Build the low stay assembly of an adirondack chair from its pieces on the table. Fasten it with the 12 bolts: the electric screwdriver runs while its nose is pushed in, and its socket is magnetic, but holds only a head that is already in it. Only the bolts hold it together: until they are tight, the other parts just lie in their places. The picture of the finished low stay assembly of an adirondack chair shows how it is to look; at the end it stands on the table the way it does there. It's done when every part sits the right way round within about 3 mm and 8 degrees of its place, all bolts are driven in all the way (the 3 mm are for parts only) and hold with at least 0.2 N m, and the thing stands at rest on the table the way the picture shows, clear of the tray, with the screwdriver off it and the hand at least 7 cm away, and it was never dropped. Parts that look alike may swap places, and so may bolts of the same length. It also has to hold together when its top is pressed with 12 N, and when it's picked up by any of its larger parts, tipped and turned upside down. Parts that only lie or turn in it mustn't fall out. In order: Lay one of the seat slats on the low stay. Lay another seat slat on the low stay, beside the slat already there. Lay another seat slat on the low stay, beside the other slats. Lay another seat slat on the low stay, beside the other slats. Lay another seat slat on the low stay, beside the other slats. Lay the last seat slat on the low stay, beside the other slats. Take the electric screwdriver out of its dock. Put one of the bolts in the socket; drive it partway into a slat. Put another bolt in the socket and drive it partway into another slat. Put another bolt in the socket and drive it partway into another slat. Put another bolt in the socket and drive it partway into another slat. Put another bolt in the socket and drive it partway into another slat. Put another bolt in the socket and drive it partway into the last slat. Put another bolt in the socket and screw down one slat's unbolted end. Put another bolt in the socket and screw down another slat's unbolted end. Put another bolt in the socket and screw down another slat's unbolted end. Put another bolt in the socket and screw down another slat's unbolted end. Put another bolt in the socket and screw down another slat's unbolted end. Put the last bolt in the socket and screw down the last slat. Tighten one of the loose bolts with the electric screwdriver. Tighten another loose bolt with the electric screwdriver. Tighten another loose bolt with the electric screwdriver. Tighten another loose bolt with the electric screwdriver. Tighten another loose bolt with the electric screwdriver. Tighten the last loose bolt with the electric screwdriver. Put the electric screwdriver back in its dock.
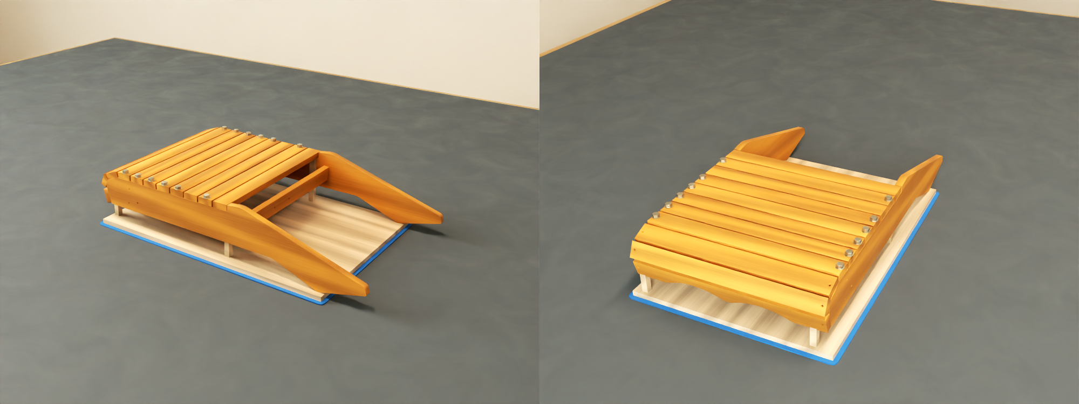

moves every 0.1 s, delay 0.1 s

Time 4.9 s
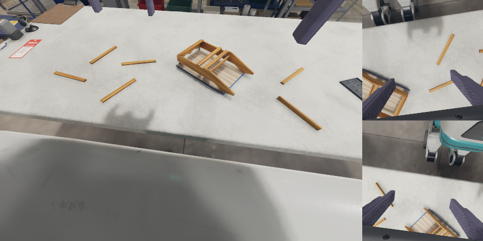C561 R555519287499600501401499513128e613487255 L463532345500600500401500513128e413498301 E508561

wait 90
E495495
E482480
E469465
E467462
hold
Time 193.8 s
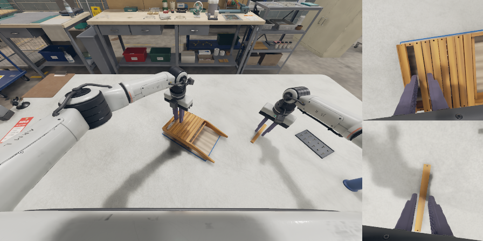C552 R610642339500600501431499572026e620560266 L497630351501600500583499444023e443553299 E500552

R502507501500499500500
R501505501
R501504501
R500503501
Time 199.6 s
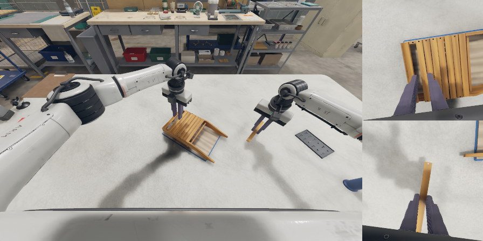C552 R595632334500600502428499570017e622557265 L495621350501600500583500444023e439549300 E500552

R453483485499497501505 L482481493
R452483486499497500500 L481481493
R451484489500497500500 L482482494
R450486493500497501500 L482482494
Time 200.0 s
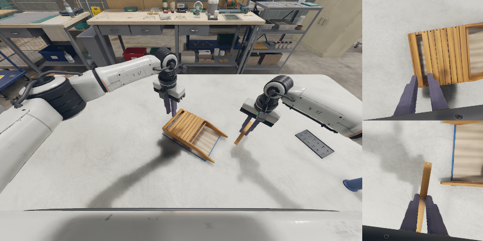C552 R574624328500600501425499567016e620558267 L487612347501600500583500444023e429546300 E500552

R450489499499498501500 L482481493
R449492505499498500500 L481482493
R450495510500497500500 L482482494
R451497516 L482482493
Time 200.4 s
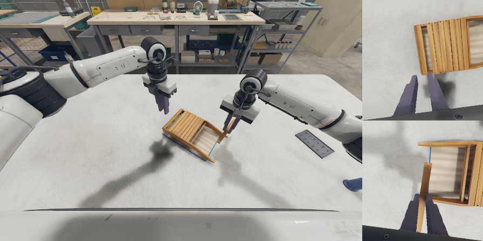C552 R552620328500600501423499564016e610560278 L479604344501600500583499444023e420542299 E500552

R453499520500498501500 L482482493
R453500522501497501500 L482482494
R453499523501497500500 L482481494
R453500523501498500500 L482482493
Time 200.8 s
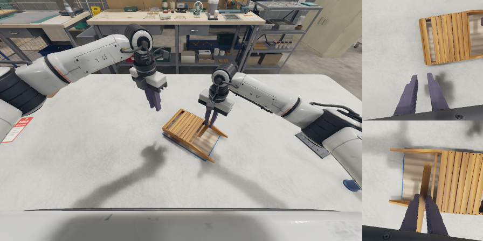C552 R531619337499600500420499561016e592561290 L471596341501600500583499444023e412539296 E500552

R453500523501498501500 L482482493
R453500524501498501500 L482482494
R453500524501498500500 L482481494
R453500524502498500500 L481481493
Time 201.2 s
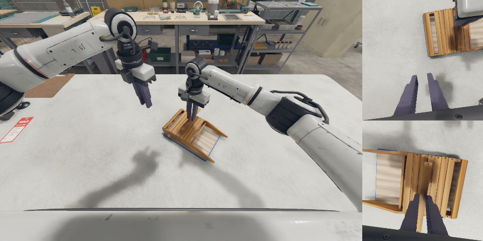C552 R509619347499600500419500558016e569557298 L463587338501600500583499444023e404535293 E500552

R461505521502498500500 L483484494e487485492
R472511515e454492496 L487487495
R484514509 L491489497
R494514505 L494493497
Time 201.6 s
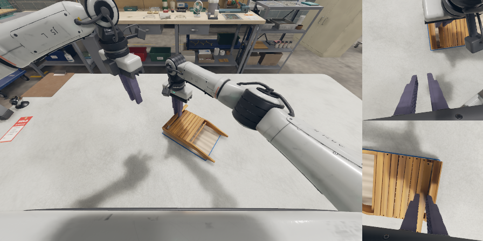C552 R494622354500600500417500557016e544552298 L456580336501600500583499444023e399529290 E500552

R500514502 L496498498
R501507501 L498498500
R501503500
hold
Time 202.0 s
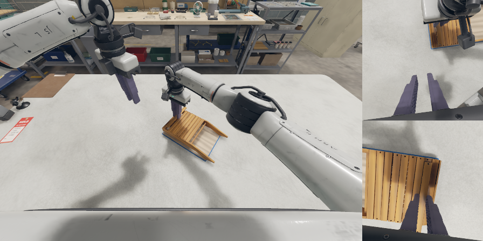C552 R494626355500600501418499557016e541553297 L454579335501600500583499444023e397528289 E500552

hold
L500500500
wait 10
R499501499
R498502497
R498502496500499500500
R498502496
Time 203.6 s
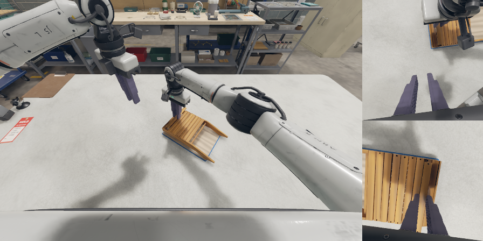C552 R493627354500600501418499557016e541554297 L454579335501600500583499444023e397528289 E500552

R498502497
R499503499
R499503499
R500502499
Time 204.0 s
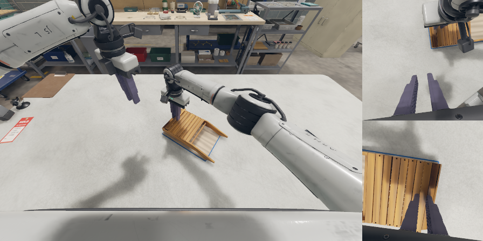C552 R492628353500600501417499556016e541554297 L454579335501600500583499444023e397528289 E500552

R500502500
hold
R500501500
R499501500
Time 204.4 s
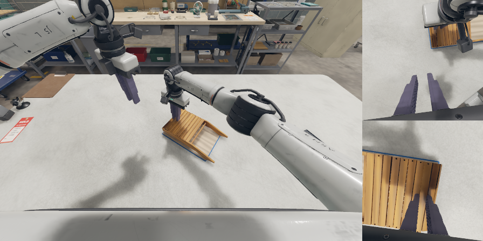C552 R492629353500600501417499556016e541555297 L454579335501600500583499444023e397528289 E500552

R500502500
hold
R500501500
R500502500
R500500500
hold
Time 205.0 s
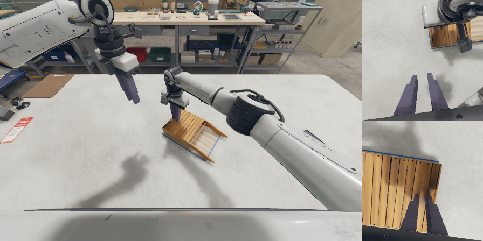C552 R492629353500600501417499556016e541555296 L454579335501600500583499444023e397528289 E500552

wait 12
R500500500500500500515
R500500500500500500508
hold
hold
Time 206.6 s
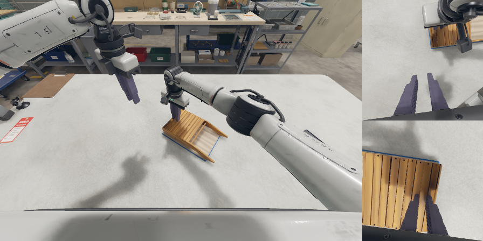C552 R492629353500600501417499556019e541555296 L454579335501600500583499444023e397528289 E500552

hold
hold
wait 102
R500499500
R500496500
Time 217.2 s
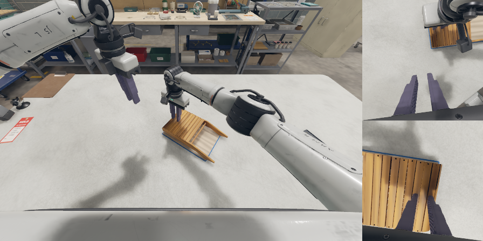C552 R492629353500600501417499556024e541555296 L454579335501600500583499444023e397528289 E500552

R501491499
R507479496
R516467494
R527465490
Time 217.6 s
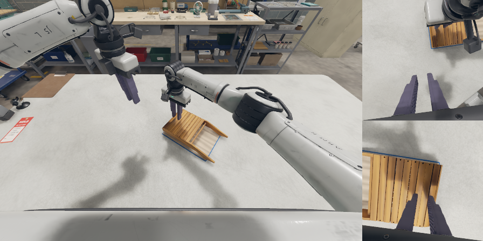C552 R495622352500600502417499556024e545554298 L454579335501600500583499444023e397528289 E500552

R535468485
R538470483
R538470484
R538470484
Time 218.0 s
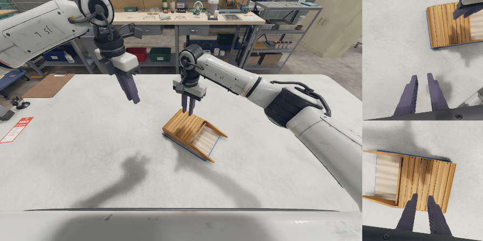C552 R509608345499600502417498556024e566552300 L454579335501600500583499444023e397528289 E500552

R538470483e541484495
R539470483e542472493
R539469483e541466490
R538469483e538471487
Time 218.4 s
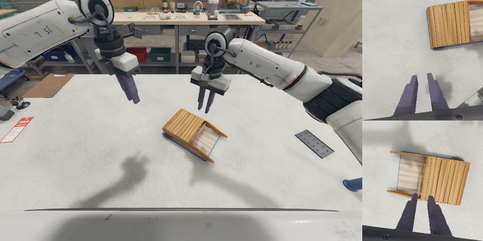C552 R526595338499600502417498556024e585545297 L454580335501600500583499444023e397529289 E500552

R536471483e534474485
R530475486 Le500502500
R524480489e520482488
R517486492e515480490 Le501503500
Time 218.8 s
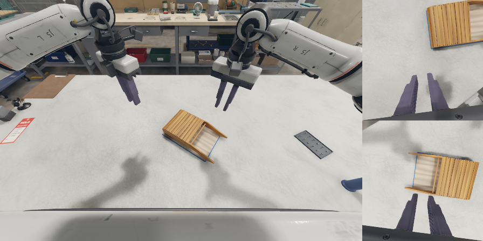C552 R541584332499600502417498556024e600535291 L454581335501600500583499444023e397529289 E500552

R512489495499500500500
R508495496
R504496499
R501499499
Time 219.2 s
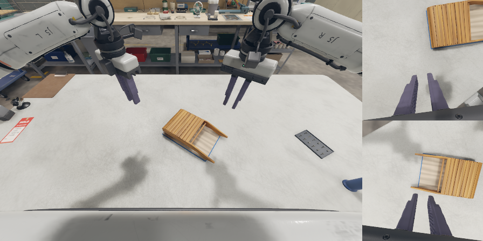C552 R546579330499600501417499556024e605529287 L454580335501600500583499444023e397529289 E500552

hold
R500500500
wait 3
B496500500
B487500500
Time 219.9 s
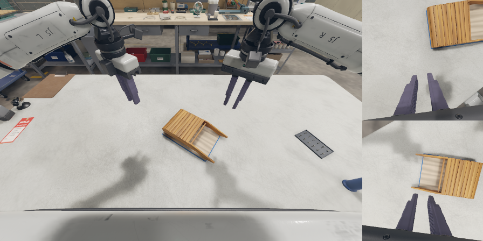C552 R546579330499600501417499556024e606529287 L454580335501600500583499444023e397529289 E500552

B474500500
B461500500
B450500500
B443500500
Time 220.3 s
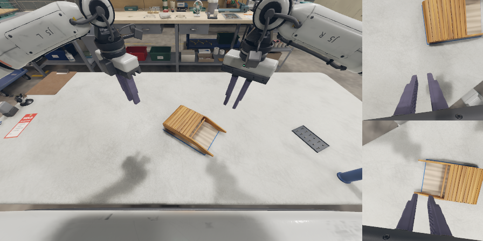C552 R546579329499600500417499556024e605529287 L454580335501600500583499444023e397529288 E500552

B440500500
B440500500
B442500501
B447500501
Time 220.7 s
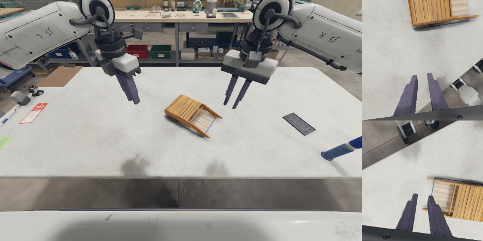C552 R546579330499600501417499556024e605529288 L454580335501600500583499444023e397529289 E500552

B454500500
B464500500
B477500500
B490500500
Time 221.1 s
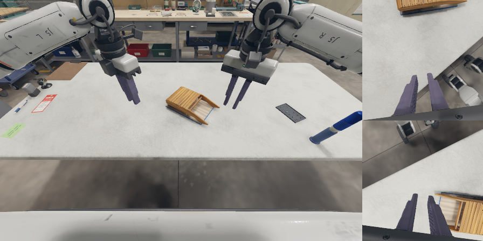C551 R546579330499600501417499556024e606529288 L454580335501600500583500444023e397529289 E500552

R501502502 L501502503 B499500497
R503501500500501500500 L504501503499501500500 B501500491
R507500497500502500500 L508500503500502500500 B501500484
R511499495500502500500 L511499502500502500500 B500500477
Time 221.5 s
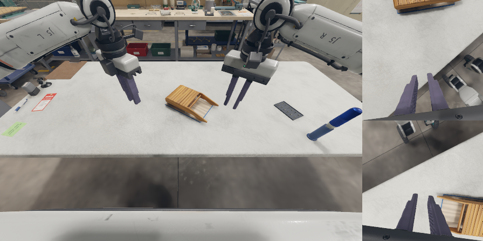C552 R546579329500600501417499556024e606529287 L455580335501600500583499444023e398529289 E500552

R513500495500503500500 L513499504500503500500 B499500470
R512501495500503500500 L514500505500503500500 B499500463
R512500494500503500500 L514500504501503500500 B499500457
R512500494499503500500 L513500503501503500500 B500500452
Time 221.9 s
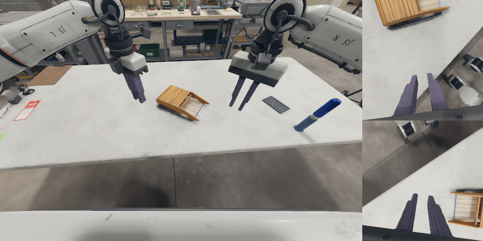C552 R551579327500600501420499560024e610529284 L460580337501600499580499440023e402529292 E500552

R511500495499503500500 L512500503500503500500 B500500446
R510500495500503500500 L512500504500503500500 B500500440
R510500495 L511500503500502500500 B500500435
R510500495500502500500 L511499502500502500500 B500500432
